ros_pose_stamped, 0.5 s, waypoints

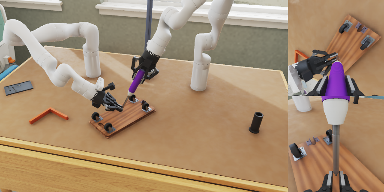R 435 -47 63, -26 72 -64, 94 34 0, 11. L 397 49 226, 17 -44 -88, 3 90 -44, 36. Camera 1430 303 868, -80 -18 -57, -22 98 0
right_pose: {position: {x: 0.4347, y: -0.0474, z: 0.0628}, orientation: {x: -0.520, y: -0.743, z: -0.243, w: 0.344}}
right_gripper: {position: 0.0114}
left_pose: {position: {x: 0.3965, y: 0.0490, z: 0.2263}, orientation: {x: -0.003, y: 0.970, z: -0.228, w: 0.086}}
left_gripper: {position: 0.0358}

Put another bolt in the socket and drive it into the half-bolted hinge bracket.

right_pose: {position: {x: 0.4364, y: -0.0540, z: 0.0675}, orientation: {x: -0.520, y: -0.742, z: -0.244, w: 0.345}}
right_gripper: {position: 0.0120}
left_pose: {position: {x: 0.3949, y: 0.0507, z: 0.2312}, orientation: {x: -0.003, y: 0.969, z: -0.230, w: 0.086}}
left_gripper: {position: 0.0268}
